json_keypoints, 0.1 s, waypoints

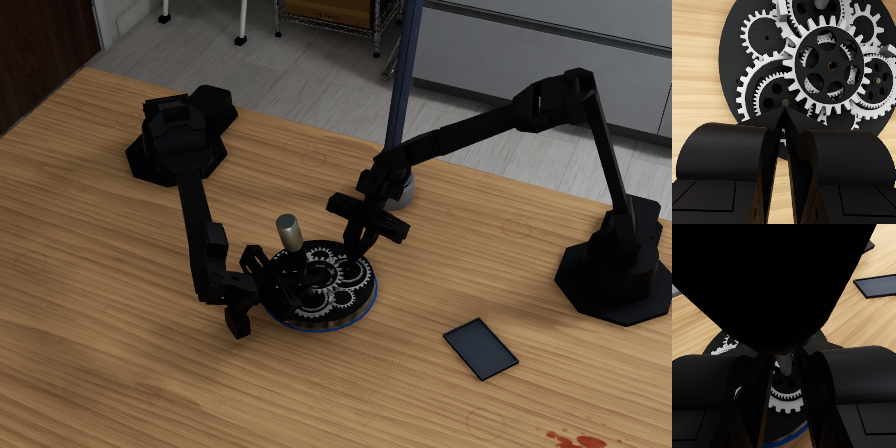R 348 -5 89, -78 47 -42, 55 83 -10, 11. L 241 24 43, 37 -16 -91, -5 -99 15, 0. Camera 1323 502 1231, -66 -31 -68, -41 91 -1
{"right": {"points": [440.9, -60.8, 140.1, 339.2, -17.8, 90.6, 356.3, 7.9, 87.6]}, "left": {"points": [196.8, 43.5, 152.8, 240.9, 14.4, 44.6, 241.9, 34.1, 41.5]}}

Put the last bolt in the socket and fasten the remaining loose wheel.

{"right": {"points": [443.0, -62.1, 147.7, 344.1, -14.8, 97.9, 355.7, 2.7, 95.8]}, "left": {"points": [196.6, 44.4, 153.2, 240.2, 14.8, 45.0, 241.3, 34.5, 41.9]}}
